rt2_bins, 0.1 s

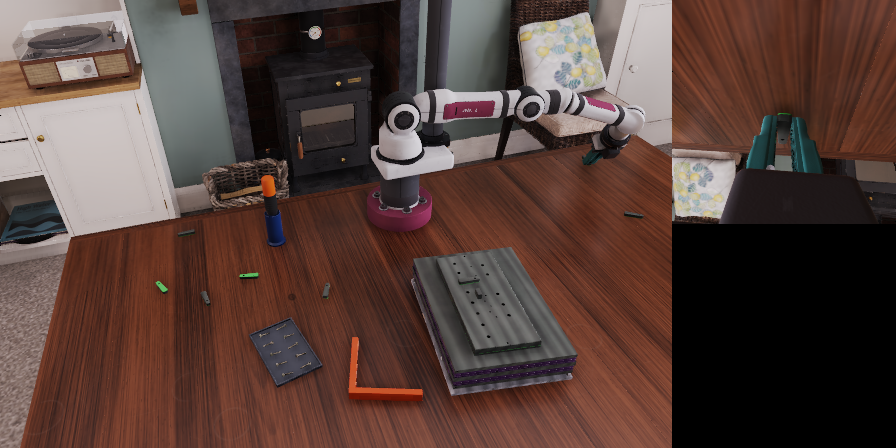R -44 600 785, -58 13 -81, -17 -98 -4, 11. Camera 1127 -416 1604, -79 17 -59, 25 97 -5

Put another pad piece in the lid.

0 137 127 134 128 127 125 228
